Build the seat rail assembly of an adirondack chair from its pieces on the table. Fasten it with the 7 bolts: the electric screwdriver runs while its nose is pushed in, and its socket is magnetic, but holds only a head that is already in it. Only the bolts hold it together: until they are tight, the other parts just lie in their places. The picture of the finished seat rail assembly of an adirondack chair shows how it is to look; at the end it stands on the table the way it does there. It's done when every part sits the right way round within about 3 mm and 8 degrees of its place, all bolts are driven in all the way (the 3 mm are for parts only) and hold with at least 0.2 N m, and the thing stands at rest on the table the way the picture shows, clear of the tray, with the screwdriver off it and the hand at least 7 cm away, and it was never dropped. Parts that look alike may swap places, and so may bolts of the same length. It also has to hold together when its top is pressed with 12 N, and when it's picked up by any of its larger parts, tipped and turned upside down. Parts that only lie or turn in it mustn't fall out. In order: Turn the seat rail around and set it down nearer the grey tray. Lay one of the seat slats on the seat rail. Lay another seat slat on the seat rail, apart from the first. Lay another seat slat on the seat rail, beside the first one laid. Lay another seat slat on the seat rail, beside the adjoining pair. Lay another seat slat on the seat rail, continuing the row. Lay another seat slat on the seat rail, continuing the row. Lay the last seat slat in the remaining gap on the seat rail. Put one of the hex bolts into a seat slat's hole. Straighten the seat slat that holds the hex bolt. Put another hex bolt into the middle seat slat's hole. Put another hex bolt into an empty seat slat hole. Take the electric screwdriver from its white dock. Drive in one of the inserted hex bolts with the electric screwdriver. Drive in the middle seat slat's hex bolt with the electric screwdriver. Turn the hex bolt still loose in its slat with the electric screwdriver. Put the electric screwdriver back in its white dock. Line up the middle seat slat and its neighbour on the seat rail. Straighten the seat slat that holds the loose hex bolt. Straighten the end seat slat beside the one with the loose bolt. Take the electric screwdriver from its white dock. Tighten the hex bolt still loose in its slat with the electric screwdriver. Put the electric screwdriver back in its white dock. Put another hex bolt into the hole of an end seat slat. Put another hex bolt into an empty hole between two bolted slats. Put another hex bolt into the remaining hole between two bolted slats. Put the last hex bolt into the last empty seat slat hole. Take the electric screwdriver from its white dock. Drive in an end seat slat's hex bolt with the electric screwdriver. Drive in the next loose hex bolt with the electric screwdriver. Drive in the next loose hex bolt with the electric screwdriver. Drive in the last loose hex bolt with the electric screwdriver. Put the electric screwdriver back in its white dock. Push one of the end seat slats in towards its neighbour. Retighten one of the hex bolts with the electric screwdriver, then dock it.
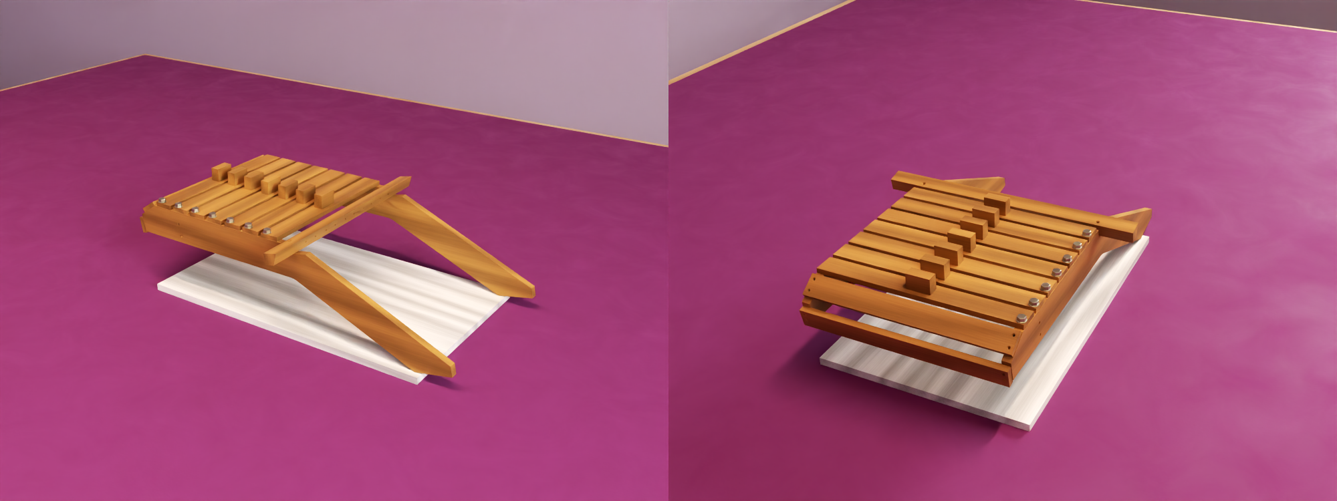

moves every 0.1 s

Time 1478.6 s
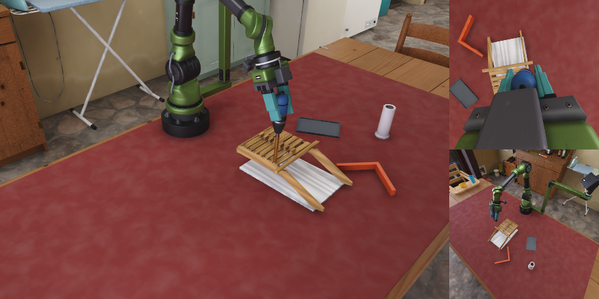C535 R539632472529590469431498428040e475559548

R500506500
R500506500
hold
hold
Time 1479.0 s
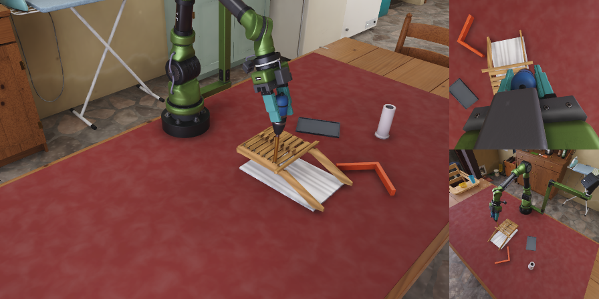C535 R539632472529590469431498428040e475559548

hold
hold
hold
hold
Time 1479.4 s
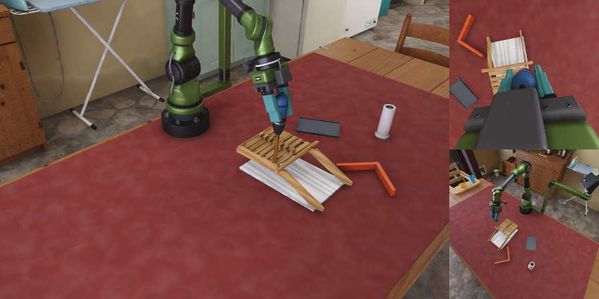C535 R539633472529590469431498428040e475559548

hold
R500504500
hold
hold
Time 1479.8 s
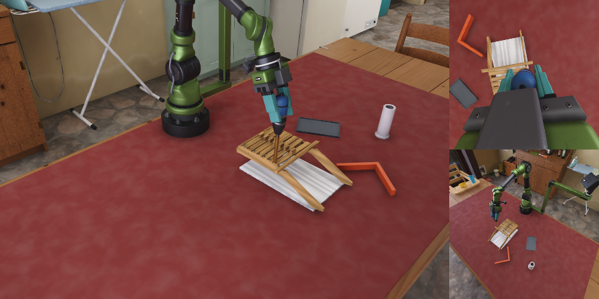C535 R539633472529590469431498428040e475559548

R500504500
hold
hold
hold
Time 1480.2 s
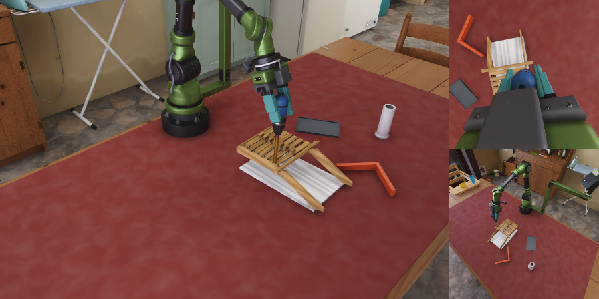C535 R539633472529590469431498428040e475559548

hold
hold
hold
hold
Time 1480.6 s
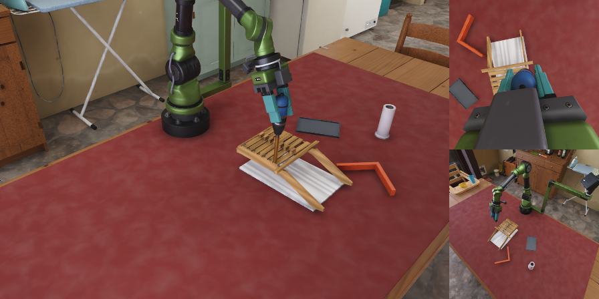C535 R539633472529590469431498428040e475559548

R500503499
hold
hold
R500504500
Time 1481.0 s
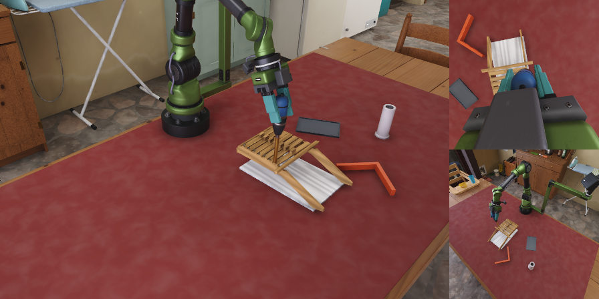C535 R539633472529591469431498428040e476559548

R501504500
R501503500
hold
hold
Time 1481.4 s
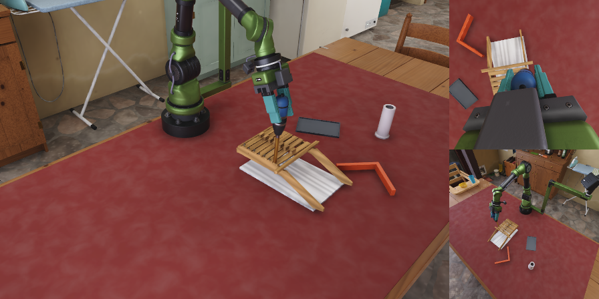C535 R539633472529591469431498428040e476559548

hold
R500503500
hold
hold
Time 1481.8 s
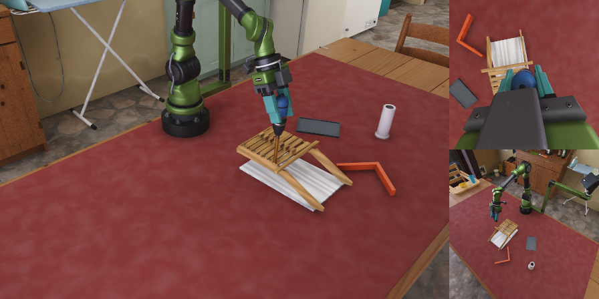C535 R539633472529591469431498428040e476559548

hold
R501503500
hold
hold
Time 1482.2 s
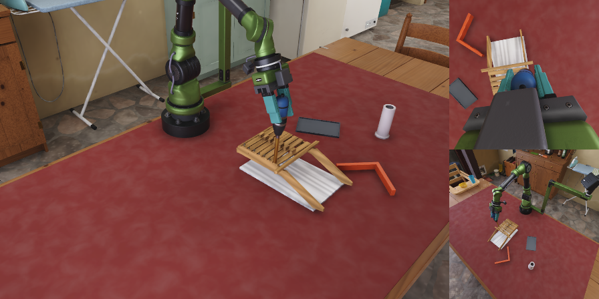C535 R539633472529591469431497427040e476559548

R500503500
hold
hold
R500503500
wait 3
R500504500
hold
hold
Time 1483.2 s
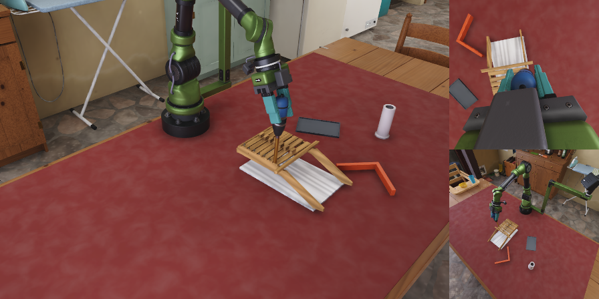C535 R539634472529591469431498428040e476559548

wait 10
R501504500
hold
hold
R500504500
hold
R500503500
R501500500
R501499500
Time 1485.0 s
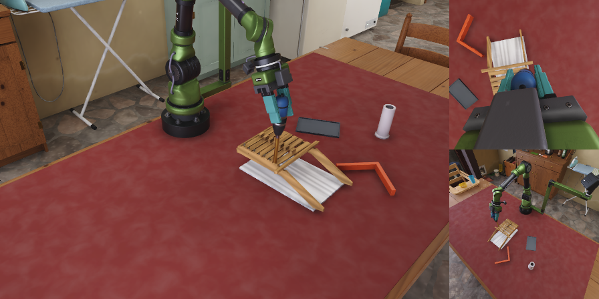C535 R539633472529591469431498428040e476559548

R501500500
hold
hold
hold
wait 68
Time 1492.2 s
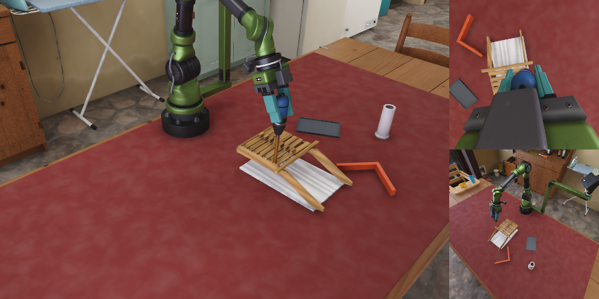C535 R539633472529591469431497428040e476559548

hold
hold
hold
hold
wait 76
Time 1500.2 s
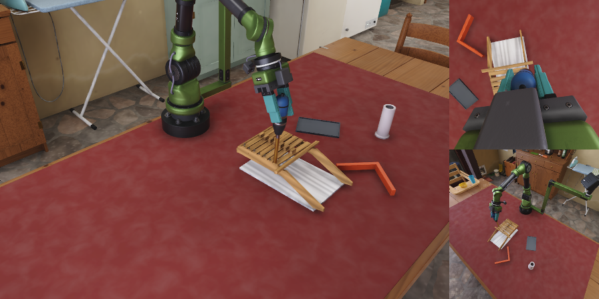C535 R539633472529591469431498428040e476559548

hold
hold
hold
hold
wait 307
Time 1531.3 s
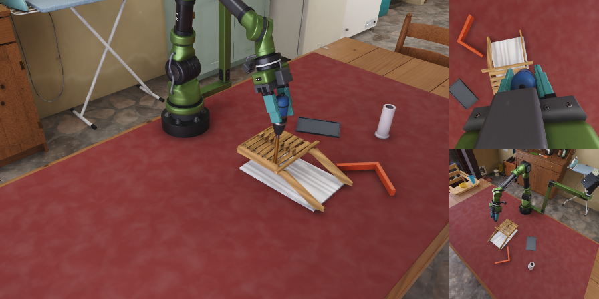C535 R539633472529590469431498428040e476559548

R501500499501500501500
R503500497503500502500
R506501494505500505500
R508503491507500507500
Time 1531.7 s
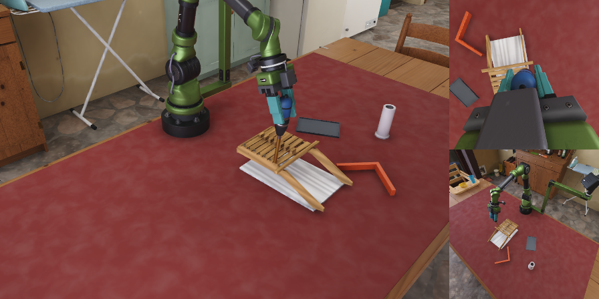C535 R541633470524594474431498428040e479560545

R511504488508500508500
R512505486509500509500
R513506485509500510500e536518473
R514507486509500510500
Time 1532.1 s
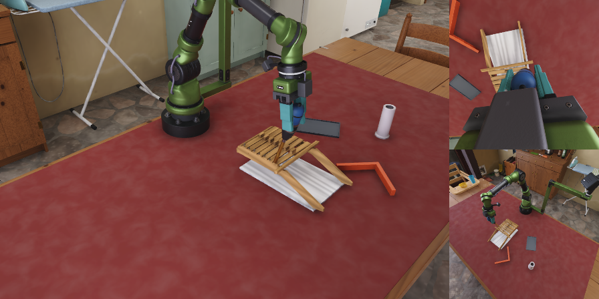C535 R546635465509599489431499428040e492566534

R514509487508499510500
R513509488507499508500
R510507490506500506500
R508504492504500504500
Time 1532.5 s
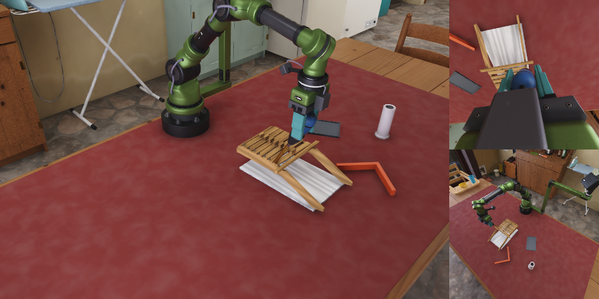C535 R551638461496600502431498427040e505577522

R506500494502500502500
R504494496499500499500
R500488498497500497500
R495484503494500494500
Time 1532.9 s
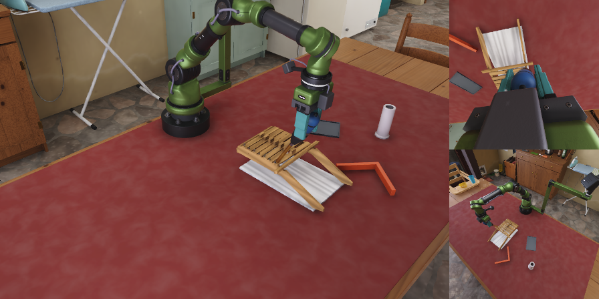C535 R552636459496600501431498427040e506579520

R487483512490500490500
R481483519487500487500
R475486524486500485500
R471491528486500485500
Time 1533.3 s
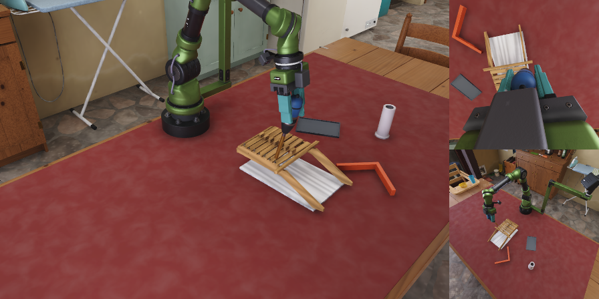C535 R543629468518596481431498428040e489564537

R470495528488500487500
R474498525490500491500
R483501517494500495500
R492503509
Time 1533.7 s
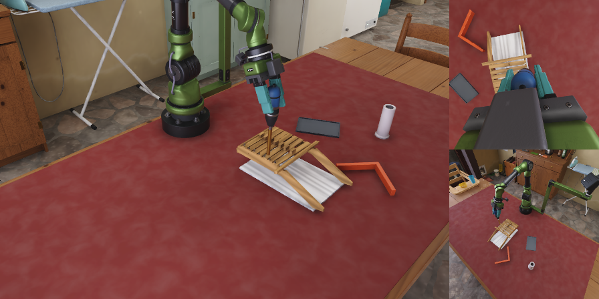C535 R534629477529590469431498428040e470559553

R497502503
hold
hold
hold
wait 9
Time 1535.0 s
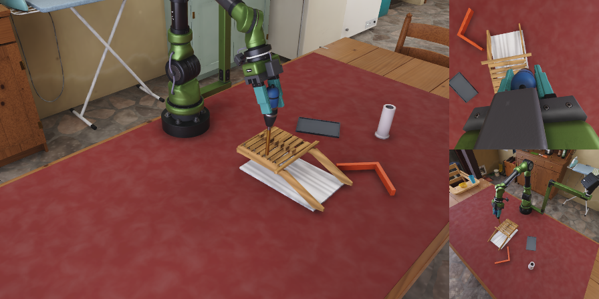C535 R533630477529591469431498428040e469559553

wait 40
R500499500501500500500
R500500499502500500500
R500501496504500501500
R500502495506500502500
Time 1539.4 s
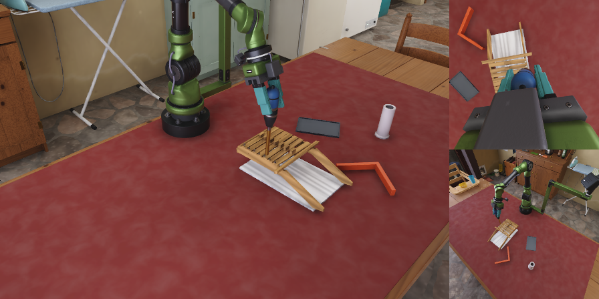C535 R533630477528592472431500428040e471559552

R500502495506500502500
R500501496505500501500
R500500497503500501500
hold
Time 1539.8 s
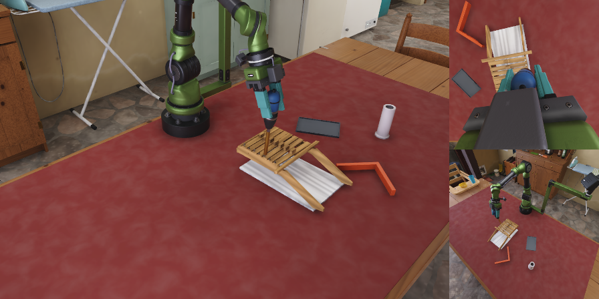C535 R533631475526594479431503428040e474559549

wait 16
R499499500
hold
hold
R499500500
hold
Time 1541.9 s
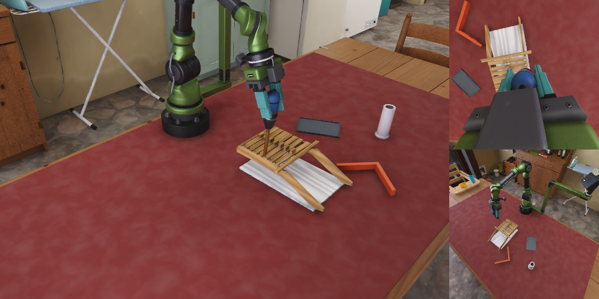C535 R533631475526594479431503428040e474559549

hold
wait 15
R500500500
R500501500
R500502500
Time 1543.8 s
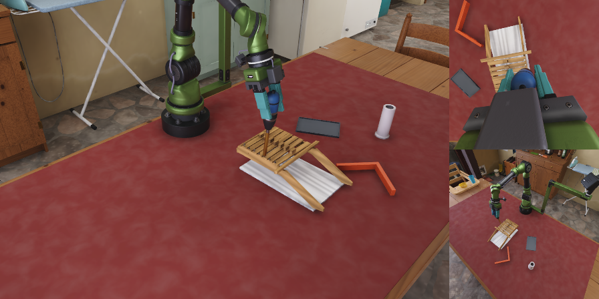C535 R533632475526594479431503428040e475559548

hold
R500501500
R500502501
hold
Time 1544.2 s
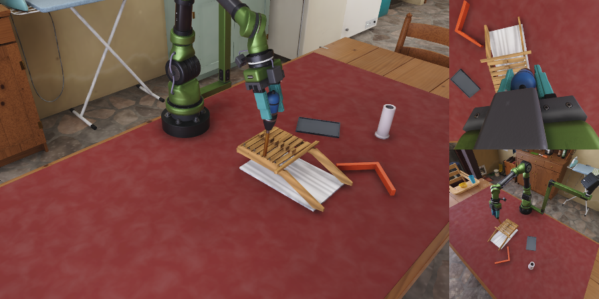C535 R533632475526594479430503428040e475559548

hold
R500502501500500500500
R499502502499500500500
R499501504498500499500
R498500505497500499500
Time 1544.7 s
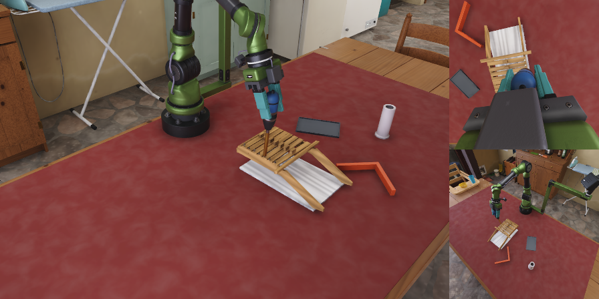C535 R533632475527594477430503428040e473559550

R498501506497500499500
R499501506496500499500
R499501506497500500500
R499501505498500500500
